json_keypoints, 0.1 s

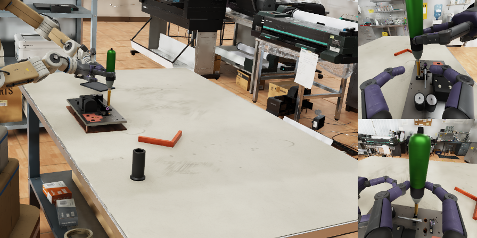R 567 -28 954, 84 50 -22, 51 -86 0, 27, tips 0 -22 145, 0 22 146. L 544 24 906, 50 -85 -18, -86 -51 0, 47, tips 0 32 130, 0 -32 130. Base. Camera 753 -1971 1457, 5 94 -33, 100 -2 8
{"right": {"points": [466.3, -87.5, 981.3, 555.0, -7.8, 954.3, 578.9, -48.1, 954.3], "thumb": [0.0, -21.6, 145.3], "index": [0.0, 21.9, 145.8]}, "left": {"points": [483.7, 125.6, 927.3, 514.8, 6.8, 906.1, 572.9, 41.1, 906.1], "thumb": [0.0, 32.0, 130.1], "index": [0.0, -32.0, 130.1]}, "base": [0.0, 0.0, 0.000]}

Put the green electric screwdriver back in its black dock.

{"right": {"points": [466.2, -87.8, 981.7, 558.7, -14.3, 954.8, 575.1, -42.1, 954.8], "thumb": [0.0, 5.5, 133.3], "index": [0.0, -18.7, 123.1]}, "left": {"points": [482.6, 129.0, 926.2, 513.2, 10.0, 905.3, 571.5, 44.2, 905.2], "thumb": [0.0, 32.4, 129.9], "index": [0.0, -31.9, 130.2]}, "base": [-0.1, 0.2, 0.000]}
